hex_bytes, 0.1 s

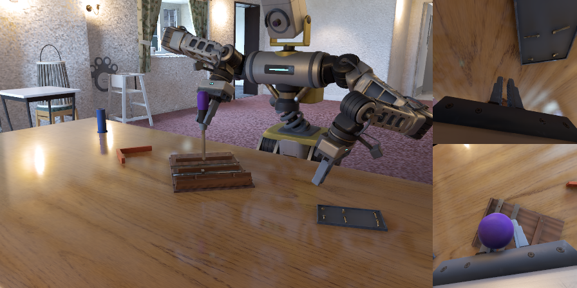R -39 214 1081, -38 86 -34, -66 0 75, 29. L 261 330 886, -30 92 24, -64 -1 -76, 11. Base. Camera 1151, 0 26 97, 100 0 0

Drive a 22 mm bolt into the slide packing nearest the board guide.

800800800800800800FFF86D8087EC82E8819A9E75800800800
